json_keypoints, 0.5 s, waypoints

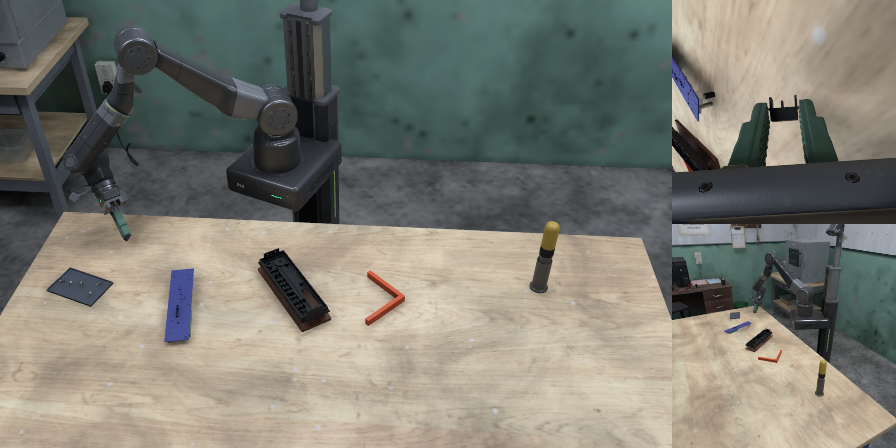R 499 -249 47, 32 63 -71, -33 -62 -71, 24. Base. Camera 1584 1017 1344, -68 -37 -64, -46 89 -2
{"arm": {"points": [460.9, -325.2, 131.8, 506.6, -235.9, 62.5, 492.1, -263.0, 31.7]}, "base": [0.0, 0.0, 0.000]}

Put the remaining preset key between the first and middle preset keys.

{"arm": {"points": [449.4, -311.1, 136.4, 498.9, -239.6, 53.0, 498.0, -255.7, 41.1]}, "base": [-0.1, 0.1, 0.000]}
